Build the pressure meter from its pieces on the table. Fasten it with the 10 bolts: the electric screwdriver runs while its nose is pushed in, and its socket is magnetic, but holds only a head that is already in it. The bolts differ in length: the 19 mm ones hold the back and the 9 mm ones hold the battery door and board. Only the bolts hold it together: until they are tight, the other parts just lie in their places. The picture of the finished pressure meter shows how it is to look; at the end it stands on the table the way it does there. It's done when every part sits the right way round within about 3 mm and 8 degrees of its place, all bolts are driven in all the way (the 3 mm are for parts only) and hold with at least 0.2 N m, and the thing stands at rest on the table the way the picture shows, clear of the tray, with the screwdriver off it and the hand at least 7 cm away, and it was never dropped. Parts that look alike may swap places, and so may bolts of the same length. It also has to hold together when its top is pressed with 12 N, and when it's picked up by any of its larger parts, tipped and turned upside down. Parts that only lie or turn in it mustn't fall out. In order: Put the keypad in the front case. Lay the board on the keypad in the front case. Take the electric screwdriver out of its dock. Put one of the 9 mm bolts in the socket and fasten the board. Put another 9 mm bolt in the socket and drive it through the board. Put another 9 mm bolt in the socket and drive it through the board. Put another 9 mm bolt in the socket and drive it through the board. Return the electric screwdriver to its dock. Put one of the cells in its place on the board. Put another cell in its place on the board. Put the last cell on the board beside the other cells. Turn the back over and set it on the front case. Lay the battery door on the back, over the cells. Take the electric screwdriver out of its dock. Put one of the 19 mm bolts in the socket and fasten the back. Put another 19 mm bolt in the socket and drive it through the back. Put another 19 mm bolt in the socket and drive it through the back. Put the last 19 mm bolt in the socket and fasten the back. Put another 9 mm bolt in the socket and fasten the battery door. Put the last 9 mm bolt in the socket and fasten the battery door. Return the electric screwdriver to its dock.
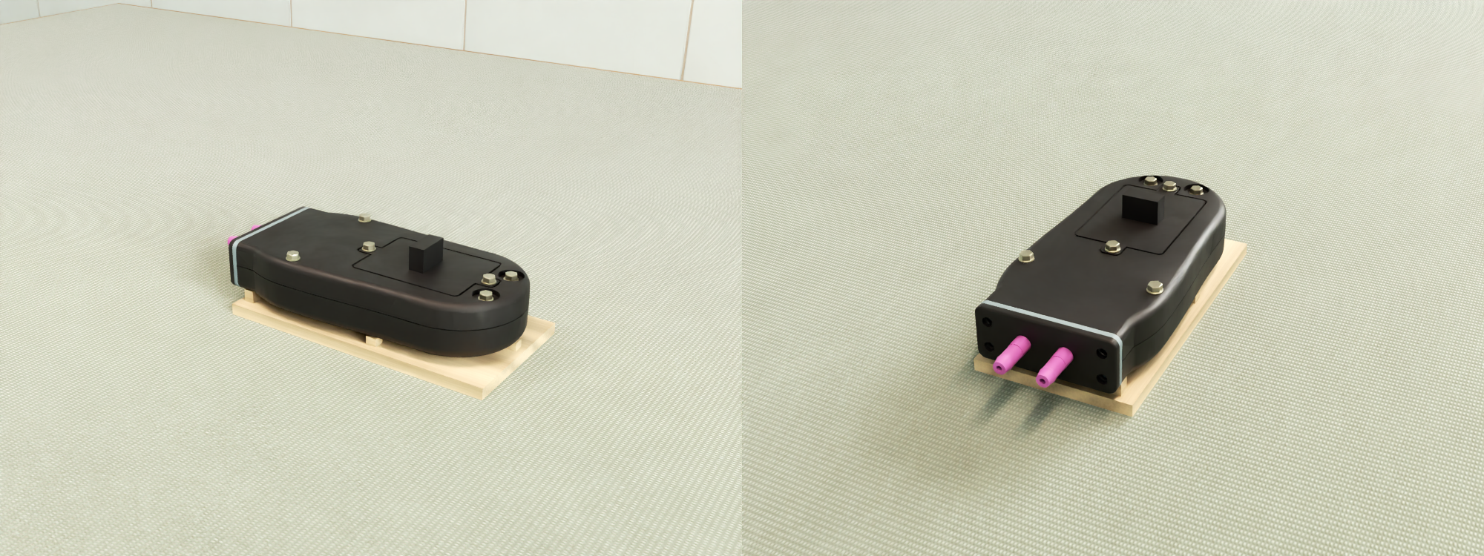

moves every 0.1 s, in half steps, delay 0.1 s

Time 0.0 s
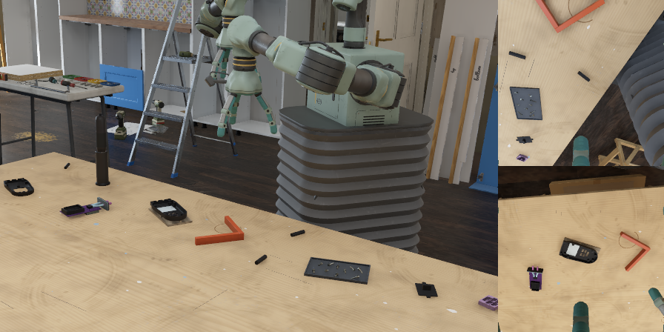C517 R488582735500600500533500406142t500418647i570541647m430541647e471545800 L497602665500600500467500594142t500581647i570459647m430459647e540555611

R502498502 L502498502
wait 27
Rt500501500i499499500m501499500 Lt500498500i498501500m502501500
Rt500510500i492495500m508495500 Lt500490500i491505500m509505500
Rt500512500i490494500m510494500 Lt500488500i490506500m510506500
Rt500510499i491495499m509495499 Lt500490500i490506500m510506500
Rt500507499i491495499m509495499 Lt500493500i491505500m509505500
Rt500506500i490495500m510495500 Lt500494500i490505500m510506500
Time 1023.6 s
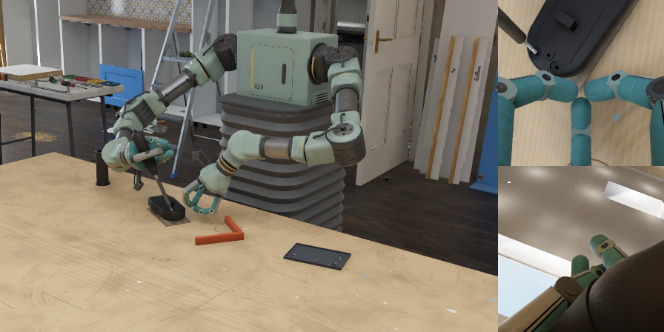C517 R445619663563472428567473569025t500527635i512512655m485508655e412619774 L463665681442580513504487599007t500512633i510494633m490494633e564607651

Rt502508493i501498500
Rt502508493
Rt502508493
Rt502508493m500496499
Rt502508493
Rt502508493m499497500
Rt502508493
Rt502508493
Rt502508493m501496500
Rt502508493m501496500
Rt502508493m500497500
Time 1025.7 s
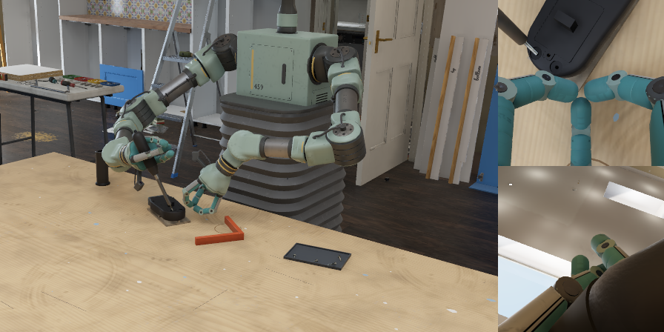C517 R445619662563472427567471569025t500527635i513512655m485508655e412619774 L463665681442580513504487599007t500512633i510494633m490494633e564607651

R500498500t502508493
R500500500t502508493
Rt502508493
R500498500t502508493m500496499
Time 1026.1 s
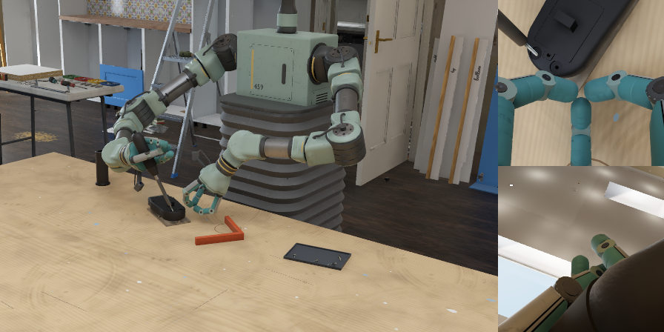C517 R445620662563472427567471569026t500527635i513512655m484508656e412619774 L463665681442580513504487599007t500512633i510494633m490494633e564607651

R500498500t502508493
R498498500t502508493m500496499
Rt502508493
R502496500500500502500t502508493m500497499
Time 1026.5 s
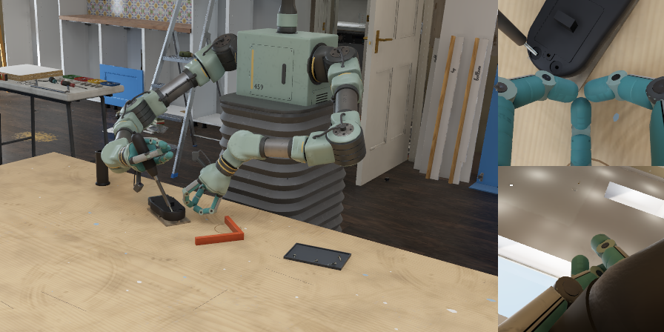C517 R444620662563472427567471569025t500527635i513512655m485508655e412619773 L463665681442580513504487599007t500512633i510494633m490494633e564607651

R515496501500500510500t502508493i501498500m501496499
R531494500502500520500t502508493m500497500
R547494503502500530500t502508493
R560496503501500536500t502508493i500497500
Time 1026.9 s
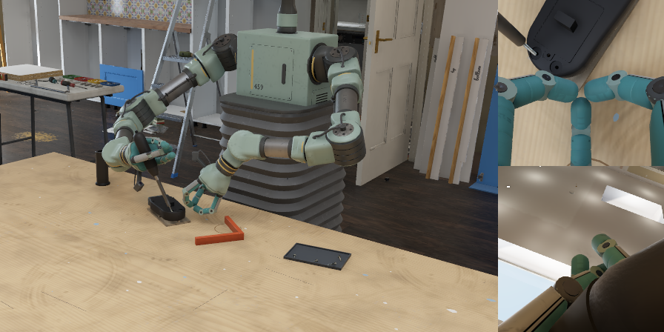C517 R448620661564477427569476569026t500527635i513513655m485508655e411618773 L463665681442580513505487599007t500512633i510494633m490494633e564607651

R566498503502500540500t502508493
R567502501502500540500t502508493
R562506502501500536500t502508493
R553508502500500533500t502508493i499496499m500497500
